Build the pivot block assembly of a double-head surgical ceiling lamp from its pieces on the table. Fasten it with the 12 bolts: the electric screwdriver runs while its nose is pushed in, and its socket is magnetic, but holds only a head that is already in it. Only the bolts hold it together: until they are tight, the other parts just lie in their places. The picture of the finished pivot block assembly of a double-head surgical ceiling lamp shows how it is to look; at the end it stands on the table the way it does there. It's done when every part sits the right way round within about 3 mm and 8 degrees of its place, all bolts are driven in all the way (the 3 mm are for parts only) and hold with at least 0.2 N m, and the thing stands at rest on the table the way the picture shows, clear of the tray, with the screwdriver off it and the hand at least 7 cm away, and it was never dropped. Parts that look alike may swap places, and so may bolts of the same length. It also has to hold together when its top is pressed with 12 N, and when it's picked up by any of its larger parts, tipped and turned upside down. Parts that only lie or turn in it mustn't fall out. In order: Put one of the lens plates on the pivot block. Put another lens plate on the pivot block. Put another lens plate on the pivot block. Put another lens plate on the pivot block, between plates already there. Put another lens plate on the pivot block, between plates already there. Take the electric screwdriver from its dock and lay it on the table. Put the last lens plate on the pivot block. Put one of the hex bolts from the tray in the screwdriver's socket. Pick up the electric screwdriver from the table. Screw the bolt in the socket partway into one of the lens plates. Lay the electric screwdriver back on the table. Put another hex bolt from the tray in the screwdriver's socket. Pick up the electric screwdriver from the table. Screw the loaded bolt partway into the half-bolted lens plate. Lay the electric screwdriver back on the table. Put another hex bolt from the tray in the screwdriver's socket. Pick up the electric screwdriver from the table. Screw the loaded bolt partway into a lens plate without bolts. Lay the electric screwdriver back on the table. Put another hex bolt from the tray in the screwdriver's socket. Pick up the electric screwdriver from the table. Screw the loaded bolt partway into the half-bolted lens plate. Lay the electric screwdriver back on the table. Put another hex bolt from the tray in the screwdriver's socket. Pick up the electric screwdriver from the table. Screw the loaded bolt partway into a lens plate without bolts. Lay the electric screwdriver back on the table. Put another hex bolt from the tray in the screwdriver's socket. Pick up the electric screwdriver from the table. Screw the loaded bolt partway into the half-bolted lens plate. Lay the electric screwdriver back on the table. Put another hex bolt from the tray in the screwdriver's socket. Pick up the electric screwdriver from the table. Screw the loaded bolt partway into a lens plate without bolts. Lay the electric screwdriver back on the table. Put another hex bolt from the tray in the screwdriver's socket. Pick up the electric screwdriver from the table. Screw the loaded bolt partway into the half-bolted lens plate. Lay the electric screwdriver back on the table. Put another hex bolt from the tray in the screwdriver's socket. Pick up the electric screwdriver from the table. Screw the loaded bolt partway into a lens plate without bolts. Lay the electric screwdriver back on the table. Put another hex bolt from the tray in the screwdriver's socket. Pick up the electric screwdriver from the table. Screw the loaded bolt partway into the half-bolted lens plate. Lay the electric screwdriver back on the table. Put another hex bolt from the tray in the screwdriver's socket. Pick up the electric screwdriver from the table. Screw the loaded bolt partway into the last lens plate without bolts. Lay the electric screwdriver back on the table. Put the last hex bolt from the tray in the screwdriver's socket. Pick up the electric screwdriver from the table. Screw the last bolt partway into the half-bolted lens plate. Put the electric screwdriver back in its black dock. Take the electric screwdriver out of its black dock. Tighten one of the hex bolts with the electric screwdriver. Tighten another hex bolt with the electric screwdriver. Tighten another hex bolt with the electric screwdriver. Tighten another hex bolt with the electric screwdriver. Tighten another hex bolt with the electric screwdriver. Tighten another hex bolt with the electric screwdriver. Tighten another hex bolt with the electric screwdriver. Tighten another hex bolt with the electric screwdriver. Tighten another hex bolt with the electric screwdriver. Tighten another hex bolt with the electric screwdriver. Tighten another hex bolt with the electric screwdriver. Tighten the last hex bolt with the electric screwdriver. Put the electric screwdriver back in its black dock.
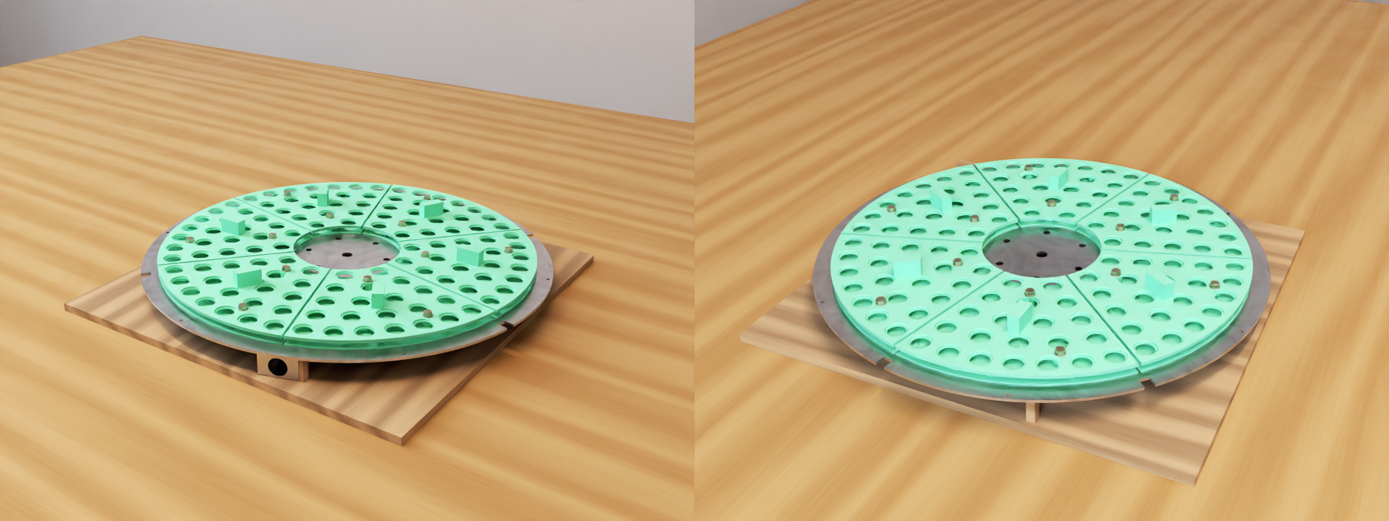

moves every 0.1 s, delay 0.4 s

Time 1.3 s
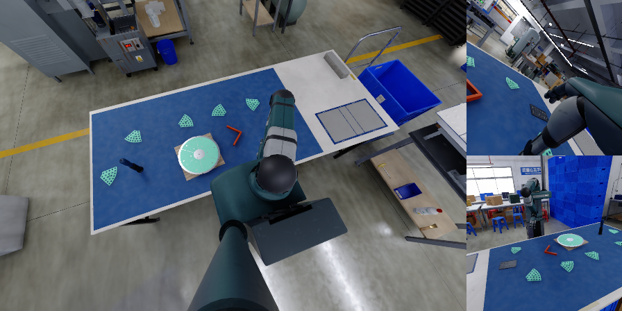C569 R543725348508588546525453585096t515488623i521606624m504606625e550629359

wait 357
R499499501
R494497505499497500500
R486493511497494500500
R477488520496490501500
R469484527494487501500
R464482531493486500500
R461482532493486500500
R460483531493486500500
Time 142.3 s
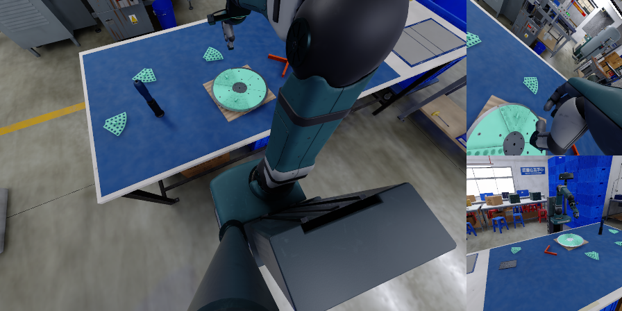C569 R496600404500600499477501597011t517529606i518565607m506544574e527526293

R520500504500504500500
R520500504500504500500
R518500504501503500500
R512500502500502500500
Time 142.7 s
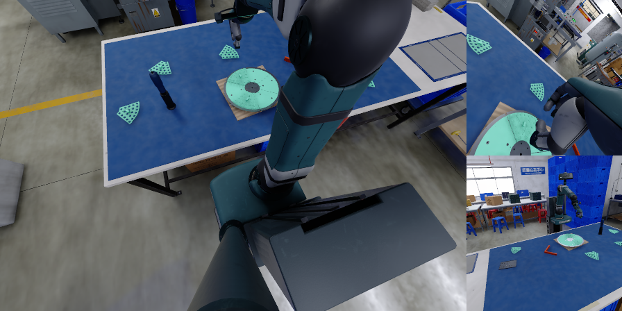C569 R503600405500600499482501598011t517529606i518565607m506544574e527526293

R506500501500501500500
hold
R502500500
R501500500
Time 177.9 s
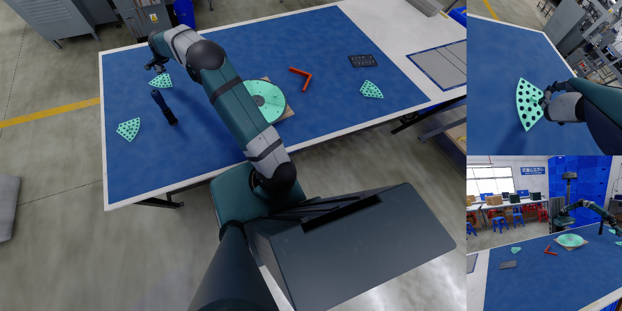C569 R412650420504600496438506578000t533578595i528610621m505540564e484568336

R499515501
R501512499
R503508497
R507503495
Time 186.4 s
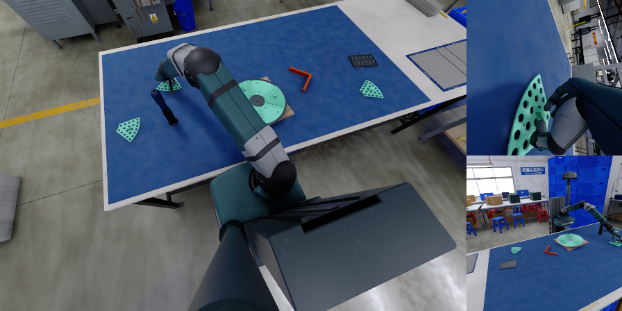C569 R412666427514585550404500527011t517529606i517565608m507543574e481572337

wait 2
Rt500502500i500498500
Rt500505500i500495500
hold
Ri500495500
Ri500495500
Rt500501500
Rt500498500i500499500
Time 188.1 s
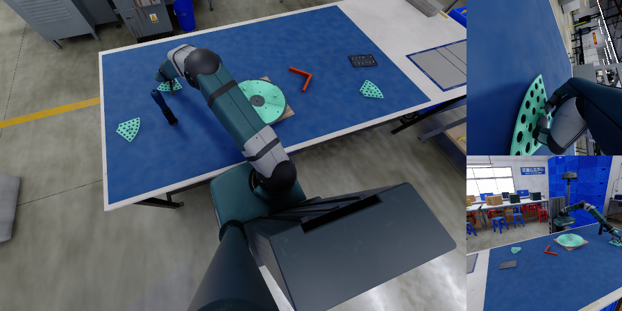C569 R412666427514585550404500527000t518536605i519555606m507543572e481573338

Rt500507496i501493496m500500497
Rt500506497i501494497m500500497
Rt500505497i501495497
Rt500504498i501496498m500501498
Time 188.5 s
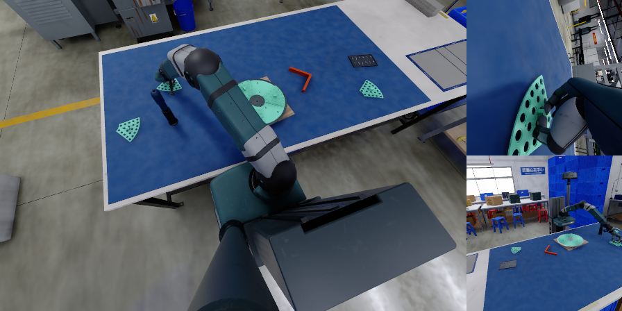C569 R412666426514585550404500527000t518536606i519555607m507543568e481573338

R500500500497502501500
R500501500494505502500t500503498
R500501500492507502500m500501499
R500501500491508503500i500497498
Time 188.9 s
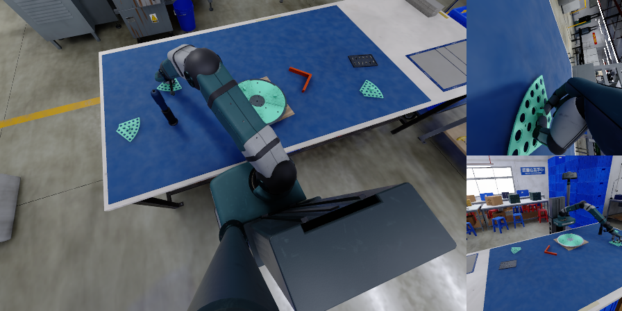C569 R412666426514585550404500527000t518536606i519555607m507543565e481573338

R500500500491509504500
R501500501491510504500t500504499i500496499
R500500501491510504500t501505498i501495498
R500500501492510504500
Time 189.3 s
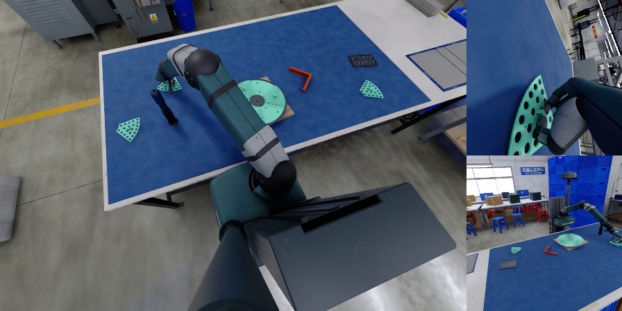C569 R411667426515589543406500533000t518535606i519555607m507544563e481574338

R501500501492510504500
R501500501492511505500t500504499i501496498
R501501500493511505500
R501501500493511505500t500503499
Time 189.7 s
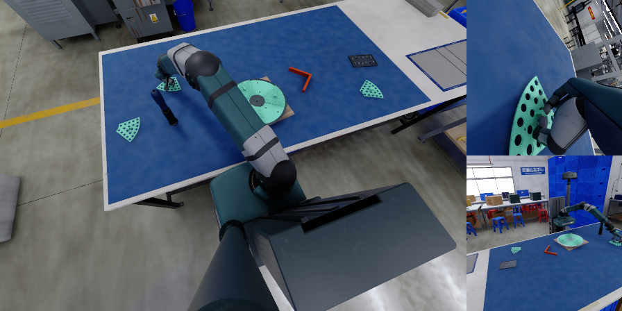C569 R411667426515594529411500546000t518535606i519555608m507545563e481576339

R500501500493511505500m500500501
R500501500494511505500i500497498
R501501500494511506500m500500502
R501500500494511506500
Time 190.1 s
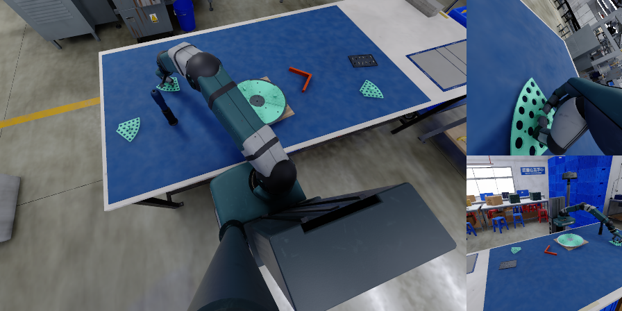C569 R411667425512598516419500559000t518535606i519555608m507545563e481577340

R501500500495511506500
R501501501495511506500t501504499i501496498
R500501500495511506500m500500499
R500500500495511506500
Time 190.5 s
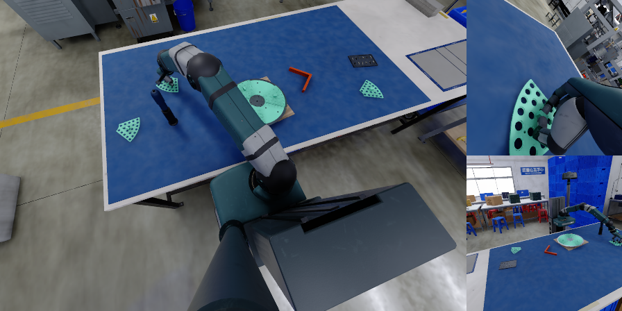C569 R411667425506600506430500571000t517535606i519555608m507545564e481578340

R500500500495511507500t501504498
R501501500496511507500m500500499
R501501500496511508500
R501500500496511508500
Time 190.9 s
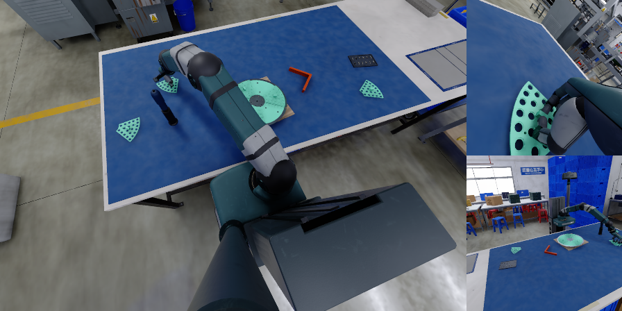C569 R411667425497600498442500582000t517535606i519555607m507545565e482577341

R501500500497510508500
R501500500497510507500
R501500500497508506500
R501501500498506505500t500503499
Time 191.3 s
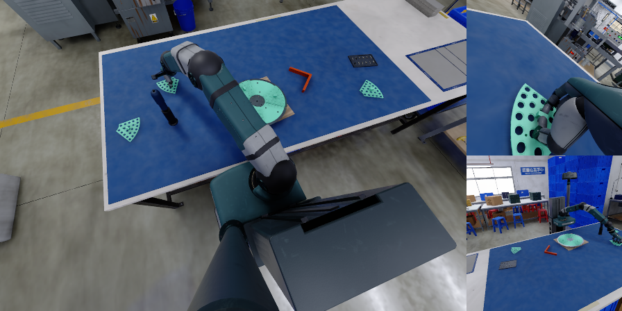C569 R411667424486599493456500590000t518535606i519555608m507545563e482576341

R500500500t500501500i500499500
Rt500499500i500501500
Rt500497500i500503500
Rt500496501i500504500
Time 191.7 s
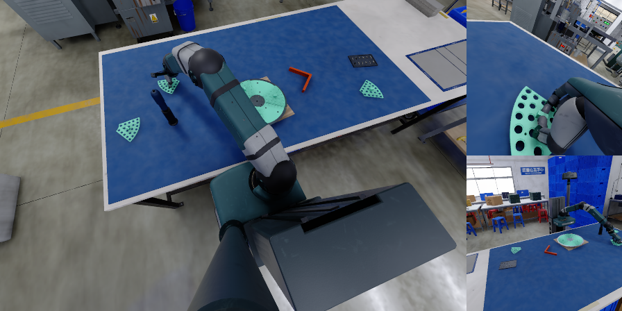C569 R411667424475596491470501595000t518536606i519555608m507545563e483575340

hold
Rt500499500i499503500m500499503
Rt500501499i499502500m500499506
Ri499502500
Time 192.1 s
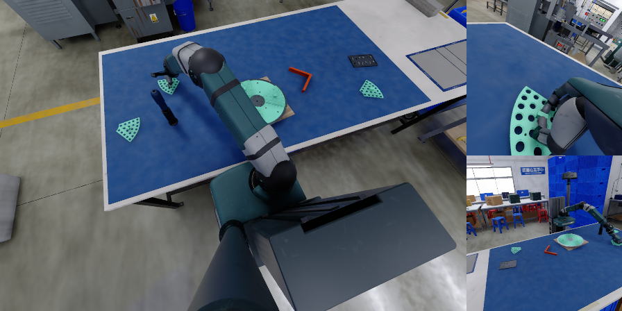C569 R410667424472596492472500596001t518534606i519556608m507545563e483574340

Rt500501500m499500506
Rm499500506
Rm500500502
Rm500500502
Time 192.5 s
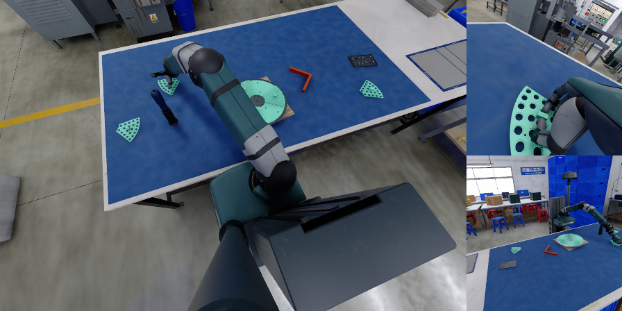C569 R410667424473596492472500596005t518532606i518560608m507544566e483574340

Rm500500502
Rm500500502
hold
hold
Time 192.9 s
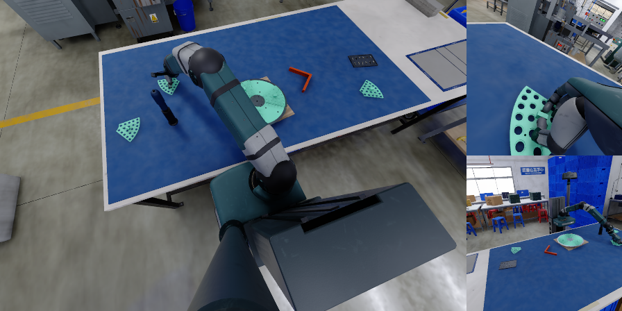C569 R410667424473596492472500596004t518533606i518561608m506543573e483574340

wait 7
R500500499
R499500498t500501500i500499500
R499500498t500501499i500498499
Rt500504498i501495498m500500498
Rt501507497i502493497m500500497
Rt501509496i502492496m500500497
Rt501512494i502490494m500500497
Rt502513493i502488493m500500497
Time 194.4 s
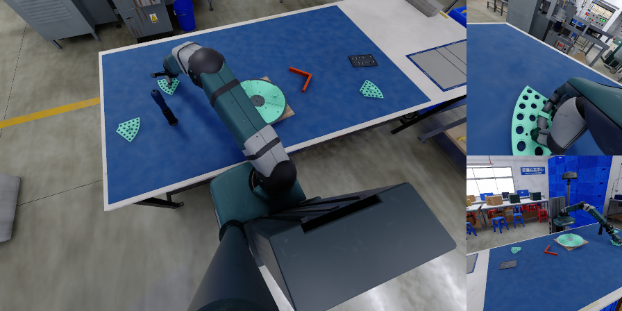C569 R410667424472596492472500596004t518533606i518561608m506543574e483574340

Rm500500497
Rt501513492i502487492m500500497
Rt502513493i503487493m500500497
Rt501512493i502488493m500500497
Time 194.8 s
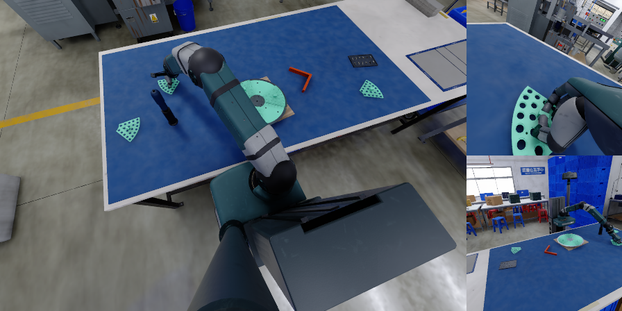C569 R410667423472596492472500596000t518538605i520557606m506543570e483574340

Rt501511494i502489494m500500497
Rt500509494i501490494
Rt501507496i498493496m500501498
R500498500i501493496
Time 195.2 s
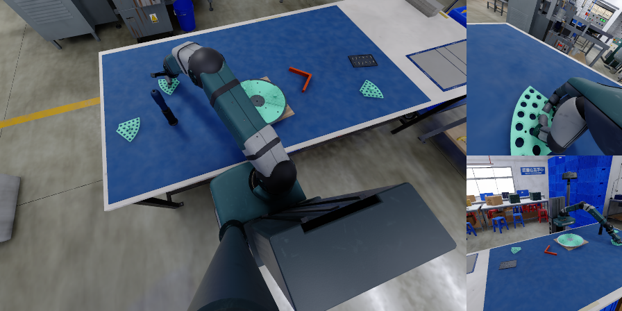C569 R410667423472596492472500596000t518538605i519557607m506544567e483574340

R500493499t502506497
R500489499i501494496
R500488500
R500492501
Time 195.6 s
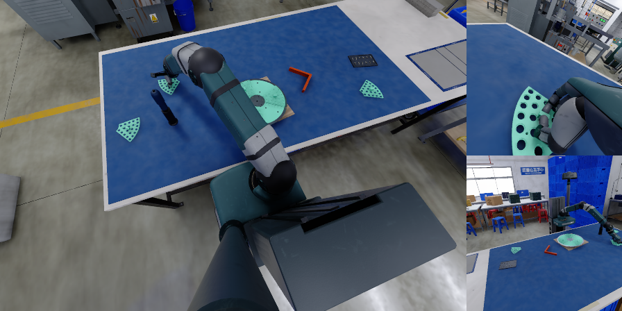C569 R410667423472596492472500596000t517538605i519557607m506544563e483574340

hold
R500499500t501507497i501493496
hold
hold
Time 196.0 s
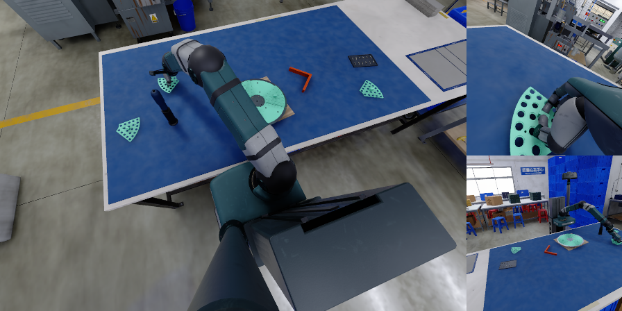C569 R410664423472596492472500596000t518538605i519557607m506545563e483572339

hold
hold
Rt501506497
hold
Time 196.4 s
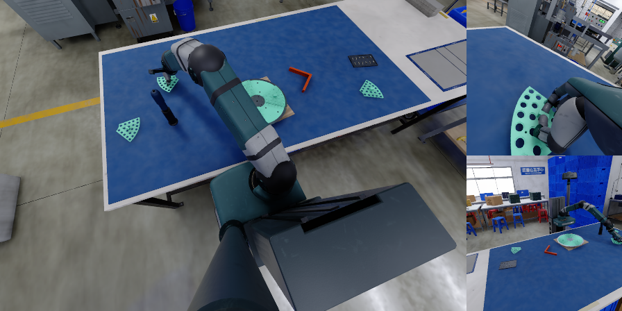C569 R410663423472596492472500596000t518538605i519557607m506545563e484572339

Ri500493497
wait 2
Rt501506498i501494497
R500495500t501505498i501495497
R500486500
R506475499t501504498i501496497
R515466498500501500500
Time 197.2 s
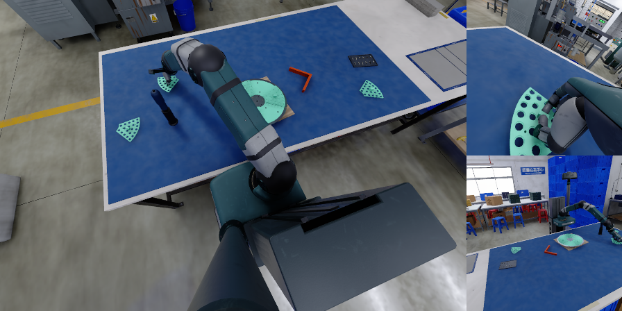C569 R410663423472596492472500596000t518538606i519556608m506545563e484572339

R529468497500503500500t501503499
R543481496500504500500
R551493494500505499500t501504498
R554498493500506499500t500505498i501495498
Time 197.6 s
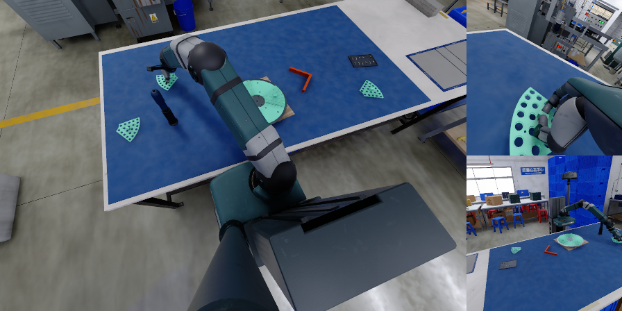C569 R411657423473596492472500596000t518538606i519556608m506545563e485568338

R554499491501506499500
R554500491501506499500i501495497
R554500489500506499500
R554500486500506499500i501495497
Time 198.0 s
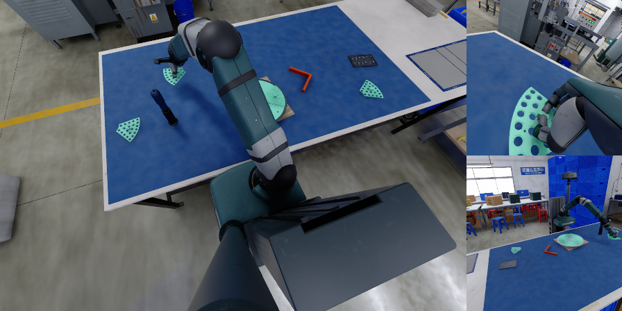C569 R427648421472596494478499597000t518538606i519556607m506545563e494555333

R553500483500506499500
R552500481500506499500t501504498
R552499479500506499500i500496498
R551498478500506499500
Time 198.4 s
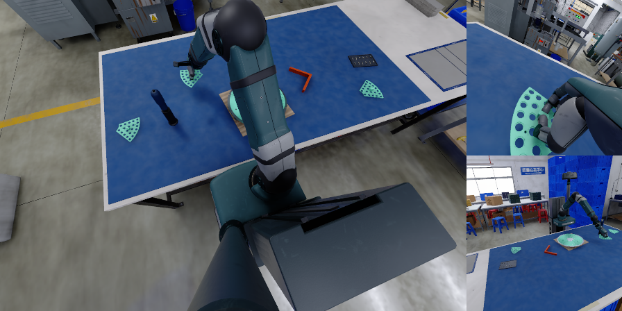C569 R449648417472596498486498599000t518538606i519556607m506545563e504545328

R549498476500506499500
R548499475500506499500
R546500472500507499500
R544500470500507499500
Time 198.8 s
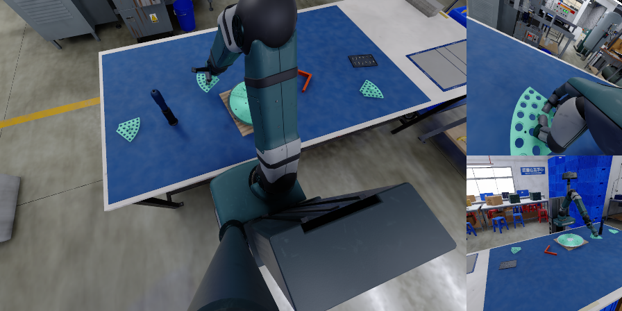C569 R470648409473596501495497600000t518538606i519556607m506545563e513537320

R540502471500506499500
R535505475500505499500
R527509482500504499500
R519512487500503499500
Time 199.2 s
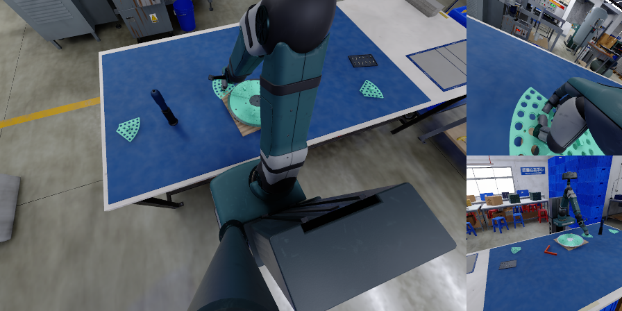C569 R490647398474596505505496600000t518538606i519556607m506545563e521531311

R512516492499502499500
R508518496
R504517499
R502515500
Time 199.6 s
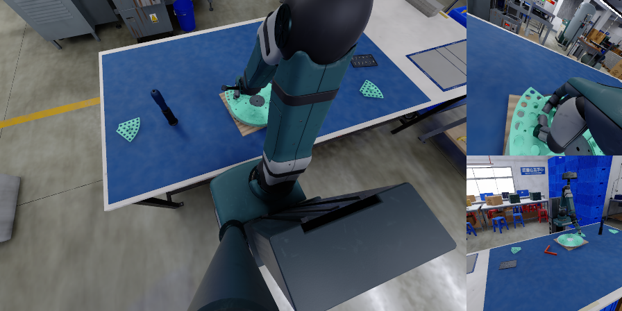C569 R503649387475597508513495599000t518538606i519556607m506545563e525528304

R501510500
hold
Rt500504499
hold
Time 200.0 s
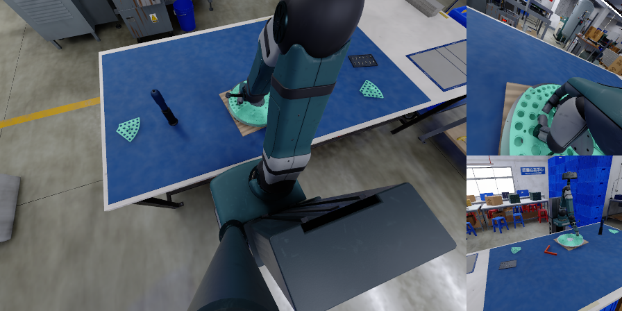C569 R507657384476597507515496599000t518538606i519556607m506545563e525531310

hold
hold
Rt500503498
Ri501497498
